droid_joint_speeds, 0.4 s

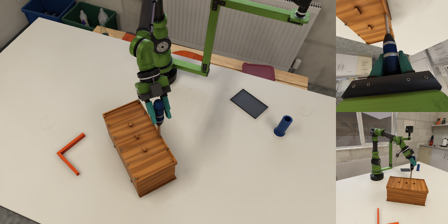R joints 48 2 64 104 11 51 -56, 422 179 300, 43 44 -79, -71 71 0, 38. Camera 871 370 1014, -54 -20 -82, -36 93 1

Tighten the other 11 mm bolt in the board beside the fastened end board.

[-0.02, 0.03, 0.01, 0.00, -0.04, -0.03, 0.05, 0.70]
